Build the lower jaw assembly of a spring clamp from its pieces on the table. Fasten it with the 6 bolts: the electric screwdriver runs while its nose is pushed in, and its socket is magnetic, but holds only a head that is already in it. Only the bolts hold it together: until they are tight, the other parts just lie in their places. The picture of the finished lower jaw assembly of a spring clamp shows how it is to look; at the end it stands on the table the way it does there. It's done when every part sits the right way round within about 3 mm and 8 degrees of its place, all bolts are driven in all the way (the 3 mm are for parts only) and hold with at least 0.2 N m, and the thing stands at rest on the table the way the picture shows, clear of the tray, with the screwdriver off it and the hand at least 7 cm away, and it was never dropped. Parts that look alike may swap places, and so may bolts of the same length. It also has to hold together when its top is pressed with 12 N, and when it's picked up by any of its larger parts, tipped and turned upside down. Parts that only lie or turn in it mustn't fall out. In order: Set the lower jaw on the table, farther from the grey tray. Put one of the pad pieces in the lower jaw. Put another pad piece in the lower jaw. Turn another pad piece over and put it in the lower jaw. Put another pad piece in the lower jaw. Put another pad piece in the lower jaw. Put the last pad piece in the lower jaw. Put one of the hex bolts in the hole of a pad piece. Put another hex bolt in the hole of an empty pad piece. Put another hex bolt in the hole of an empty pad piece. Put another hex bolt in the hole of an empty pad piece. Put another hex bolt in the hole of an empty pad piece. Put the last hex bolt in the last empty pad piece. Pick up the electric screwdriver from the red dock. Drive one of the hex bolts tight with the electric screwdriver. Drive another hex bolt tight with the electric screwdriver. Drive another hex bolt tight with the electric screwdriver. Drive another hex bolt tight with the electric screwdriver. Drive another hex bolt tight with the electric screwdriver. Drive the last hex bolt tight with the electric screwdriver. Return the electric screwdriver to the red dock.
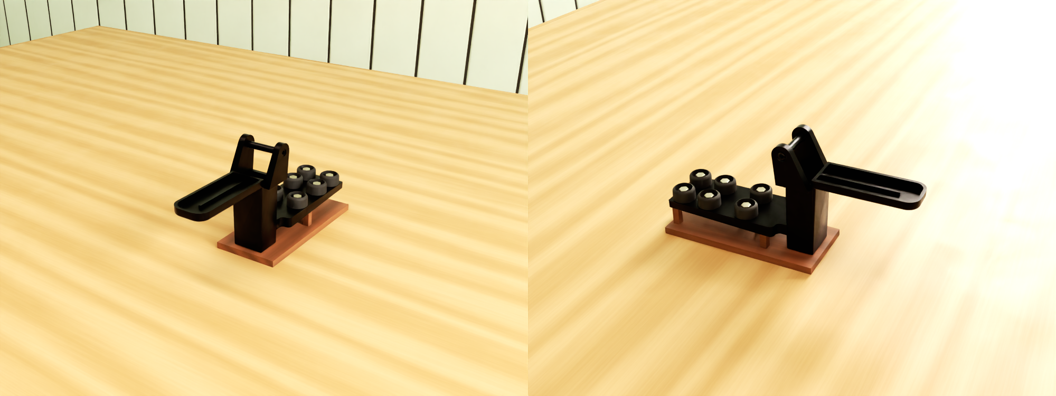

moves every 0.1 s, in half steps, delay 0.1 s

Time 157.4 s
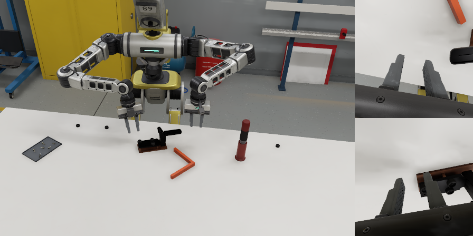C536 R449752568515596476595492529032e374699602 L524740565500600500401500511032e578670609

R417510554521530506500
R415512552520530508500
R414516551520530508500
R418518547517528508500
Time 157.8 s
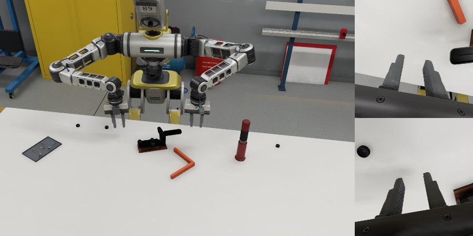C536 R431754580507599489600494505032e362698612 L524740565500600500401500511032e578670609

R428520542514524508500
R444522533513518507500
R461526524509512505500
R479526513504508504500
